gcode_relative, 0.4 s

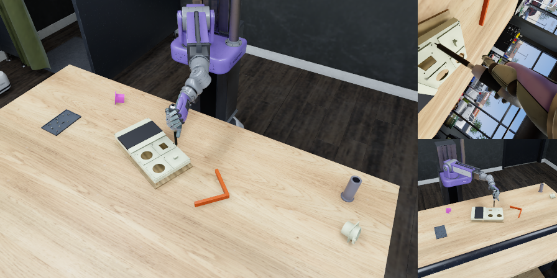R 711 232 196, 67 -67 -31, 67 73 -15, 0, tips 66 96 79, 21 42 86, 5 34 80, -11 33 77, -28 38 72. Base. Camera 1426 809 1021, -62 -33 -71, -48 88 1

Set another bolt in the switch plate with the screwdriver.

G91 G1 X1.9 Y-9.6 Z-0.6
